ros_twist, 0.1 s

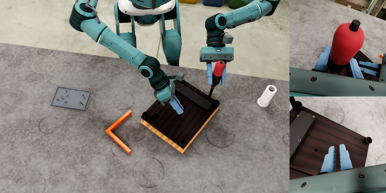R 631 49 857, 46 52 -72, 89 -23 40, 11. L 600 174 980, 86 -9 -50, -10 -100 0, 34. Base. Camera 1181 -144 1830, -54 6 -84, 10 100 0

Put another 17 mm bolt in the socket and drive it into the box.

right_twist: {linear: {x: -0.084, y: -0.206, z: 0.024}, angular: {x: -0.48, y: -0.12, z: 1.00}}
right_gripper: {position: 0.011}
left_twist: {linear: {x: 0.000, y: 0.000, z: 0.000}, angular: {x: 0.00, y: 0.00, z: 0.00}}
left_gripper: {position: 0.010}
cmd_vel: {linear: {x: 0.000, y: 0.000}, angular: {z: 0.00}}
